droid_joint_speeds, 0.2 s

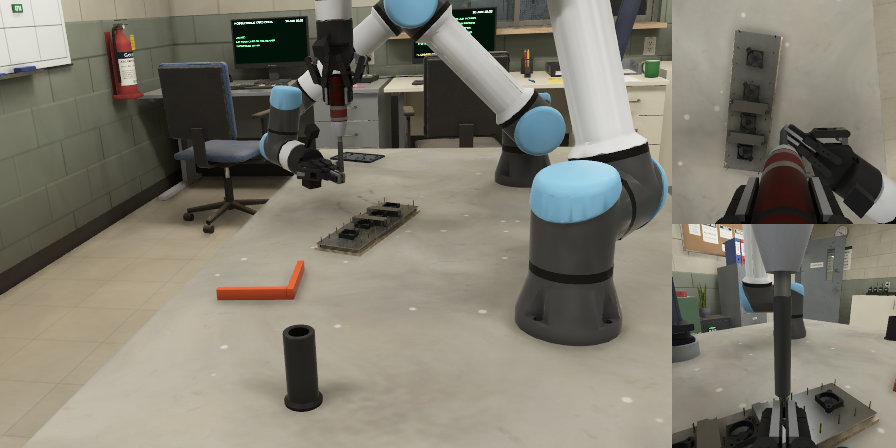R joints 6 44 84 47 40 7, 496 -55 105, -70 71 -10, 71 71 0, 2. L joints 35 16 80 97 90 -65, 479 -39 290, 0 -1 -100, 98 -18 0, 36. Camera 209 1367 463, 19 -93 -31, -98 -18 -5

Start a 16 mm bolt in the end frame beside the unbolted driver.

[0.00, 0.00, 0.00, 0.00, 0.00, 0.00, 0.99, 0.00, 0.00, 0.03, 0.03, 0.00, 0.00, 0.69]
